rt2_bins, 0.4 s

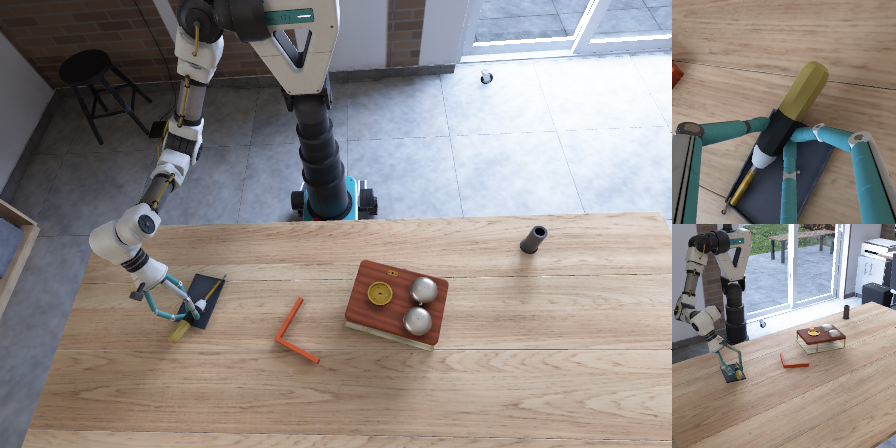R 604 -327 795, 37 36 -85, -23 -86 -46, 18, tips 0 -24 198, 4 10 195, -4 10 195. Base. Camera 908 167 1808, -49 -9 -86, -2 100 -9

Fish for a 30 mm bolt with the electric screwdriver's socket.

0 127 128 129 105 138 120 225 128 128 128 128 128 128 128 128 128 128 128 128
